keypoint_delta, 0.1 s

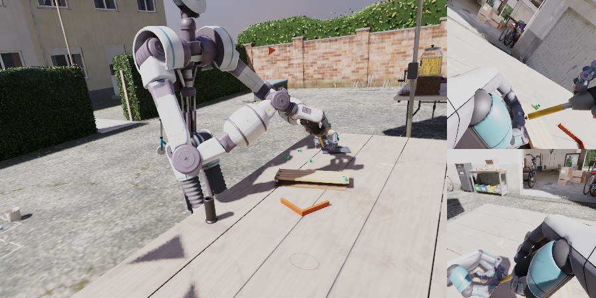R 381 371 1286, 31 83 47, 89 -7 -46, 25, tips 23 36 153, 34 79 153, 9 82 153. L 431 480 1339, -48 37 -79, -86 -1 52, 0, tips 24 -51 133, 28 -66 135, 9 -56 80. Base. Camera 1352, -3 31 95, 99 11 0

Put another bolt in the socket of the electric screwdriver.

R502501502513499492486501506t501525492i499490497m500486494 L500500500t501496498i501504498m500500500 B500500500
